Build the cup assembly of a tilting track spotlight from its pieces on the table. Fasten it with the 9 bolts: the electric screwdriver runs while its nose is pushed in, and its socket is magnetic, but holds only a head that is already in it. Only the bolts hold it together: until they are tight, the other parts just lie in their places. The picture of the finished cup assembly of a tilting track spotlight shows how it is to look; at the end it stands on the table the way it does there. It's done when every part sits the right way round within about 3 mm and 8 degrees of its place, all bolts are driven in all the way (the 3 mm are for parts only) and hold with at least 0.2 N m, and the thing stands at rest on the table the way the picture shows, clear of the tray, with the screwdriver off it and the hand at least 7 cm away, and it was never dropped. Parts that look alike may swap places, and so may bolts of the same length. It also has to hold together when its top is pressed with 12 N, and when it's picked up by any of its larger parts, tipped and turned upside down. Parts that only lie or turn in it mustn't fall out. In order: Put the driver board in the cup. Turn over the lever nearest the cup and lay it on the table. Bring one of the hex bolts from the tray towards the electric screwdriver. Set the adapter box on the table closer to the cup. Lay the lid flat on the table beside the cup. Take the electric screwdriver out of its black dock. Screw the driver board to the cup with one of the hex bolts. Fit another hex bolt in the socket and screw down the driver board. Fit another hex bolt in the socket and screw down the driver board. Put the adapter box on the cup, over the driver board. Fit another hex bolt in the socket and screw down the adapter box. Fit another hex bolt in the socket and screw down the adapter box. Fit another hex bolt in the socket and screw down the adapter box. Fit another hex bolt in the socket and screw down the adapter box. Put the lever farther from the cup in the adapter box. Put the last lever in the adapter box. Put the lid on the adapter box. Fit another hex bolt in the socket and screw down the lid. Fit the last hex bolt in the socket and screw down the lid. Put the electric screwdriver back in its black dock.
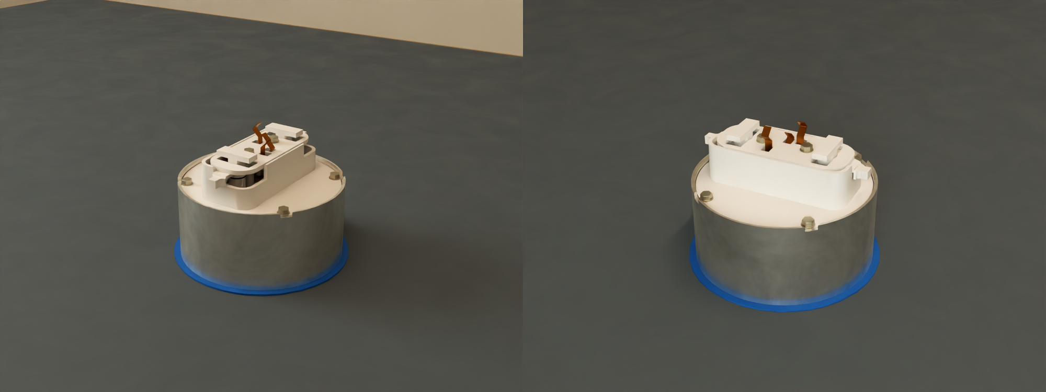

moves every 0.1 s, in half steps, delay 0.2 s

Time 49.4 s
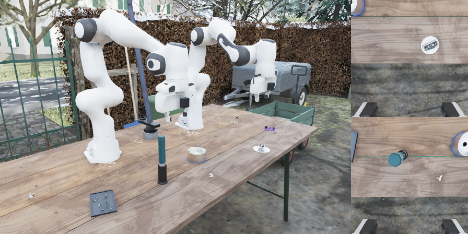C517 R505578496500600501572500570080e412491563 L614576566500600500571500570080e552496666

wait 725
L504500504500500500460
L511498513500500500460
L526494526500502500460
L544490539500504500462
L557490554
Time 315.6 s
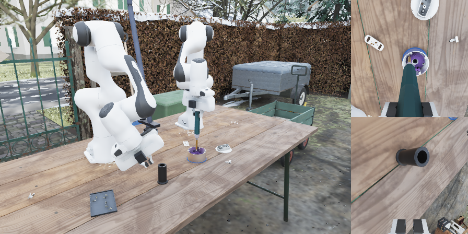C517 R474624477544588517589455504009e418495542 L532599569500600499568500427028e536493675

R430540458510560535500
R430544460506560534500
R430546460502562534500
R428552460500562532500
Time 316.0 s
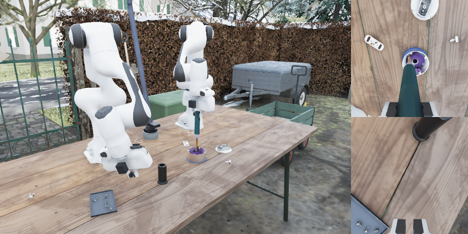C517 R458632468524597509589481459009e417497535 L532599569500600499568500427028e536493675

R430556466498558528500
R437558476497548524500e511528451
R451556485495536518500
R469554490495524512500
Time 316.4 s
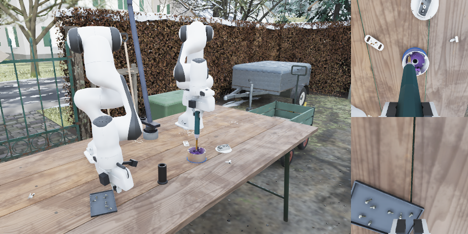C517 R444643460506600503566498425009e419502525 L532599569500600499568500427028e536493675

R486544493498512506500
R496532496
R500520500
hold
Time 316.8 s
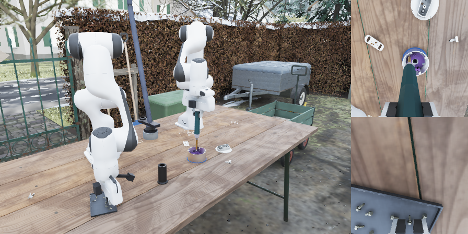C517 R439652458500600501557500418009e422508517 L531599569500600499568500427028e536493675

R500502500
hold
hold
hold
hold
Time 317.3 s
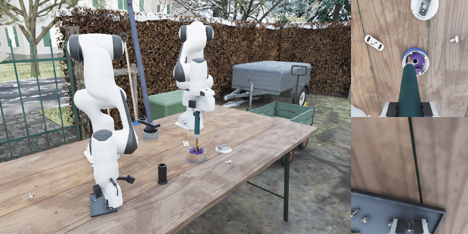C517 R439654458500600501557500418009e423508516 L532599569500600500568500427028e536493675

hold
hold
hold
hold
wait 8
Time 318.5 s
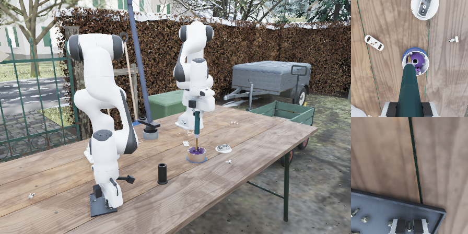C517 R439654458500600501557500418009e423508516 L532599569500600500568500427028e536493675

hold
hold
hold
hold
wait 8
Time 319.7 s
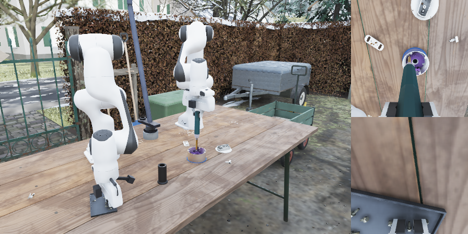C517 R439654458500600501557500418009e423508516 L532599569500600500568500427028e536493675

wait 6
R500502500 L500496502
R500504500
R500506502 L502502502
L502508502
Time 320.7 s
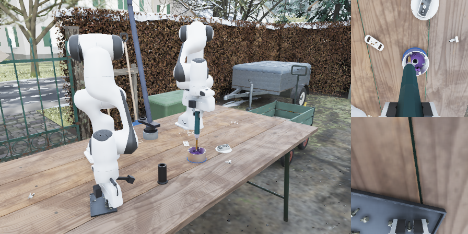C517 R439654458500600501557500418009e423509516 L532598569500600499568500427028e536492675

R498504500
R498504498 L500502500
R500506500 L500502500
hold
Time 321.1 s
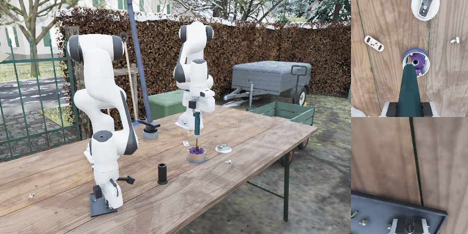C517 R439655458500600500557500418009e423509515 L532600569500600500568500427028e536493674

R500502500 L498500500
L498502500
hold
L500502500
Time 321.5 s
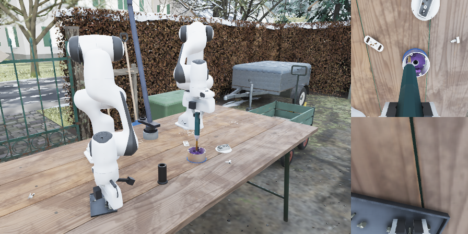C517 R439655458500600501557500418009e423510515 L532600569500600499568500427028e535493674

hold
hold
hold
hold
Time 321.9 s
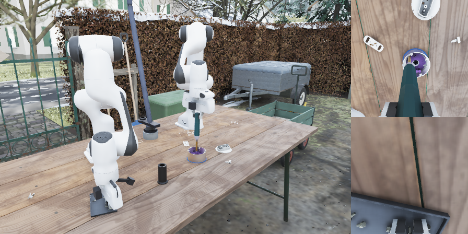C517 R439656458500600501557500418009e423510515 L532601569500600500568500427028e535493674

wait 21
R500500500498500500497
hold
hold
hold
R500500500500500500505
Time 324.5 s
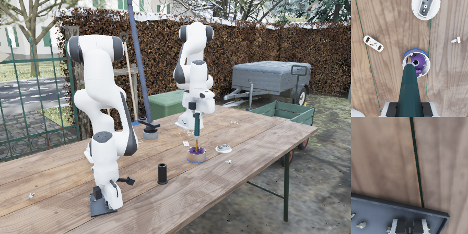C517 R439655458500600500557499418003e423510515 L532601569500600500568500427028e535493674

R498500500
R496500498500500500497
hold
R498500498500500500497
hold
